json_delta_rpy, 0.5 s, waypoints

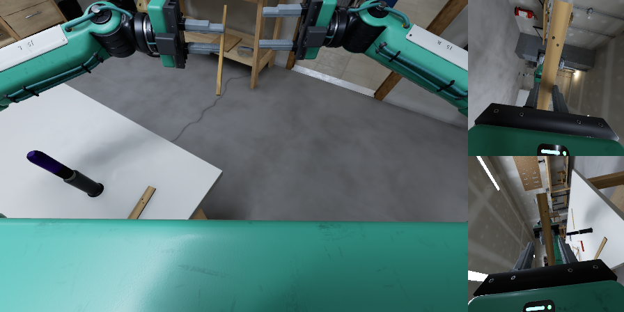R 559 -65 369, -1 100 -1, 0 -1 -100, 50. L 521 36 368, 0 -100 -6, 3 -6 100, 26. Base. Camera 124 0 565, 52 0 -86, 1 -100 0

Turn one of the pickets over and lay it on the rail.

{"right": {"position": {"x": -0.8, "y": 54.7, "z": 0.0}, "rotation": {"roll": 0.0, "pitch": -0.2, "yaw": -0.2}}, "left": {"position": {"x": 0.2, "y": -26.5, "z": 3.1}, "rotation": {"roll": -3.4, "pitch": -2.1, "yaw": 0.1}, "grip": 0.18}}
